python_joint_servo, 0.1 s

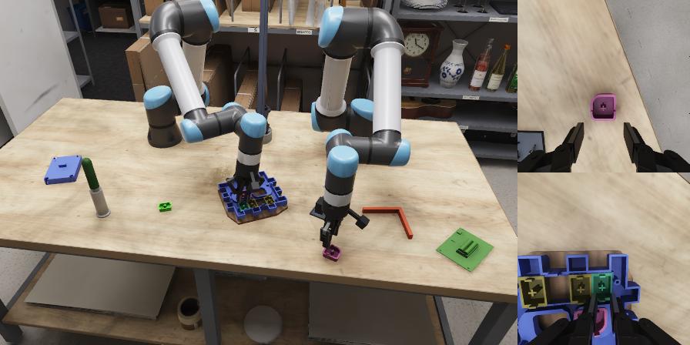R joints 36 25 103 126 99 10, 469 4 64, 6 -13 -99, 45 -88 15, 17. L joints -1 21 106 128 90 66, 629 295 78, -1 0 -100, 92 -39 -1, 54. Camera 1449 198 917, -79 -11 -60, -14 99 0
right.servo_j([0.637, 0.441, 1.796, 2.199, 1.721, 0.172])
right.gripper.move(0.017)
left.servo_j([-0.017, 0.375, 1.855, 2.233, 1.573, 1.148])
left.gripper.move(0.054)

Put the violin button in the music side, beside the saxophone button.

right.servo_j([0.636, 0.410, 1.773, 2.146, 1.721, 0.171])
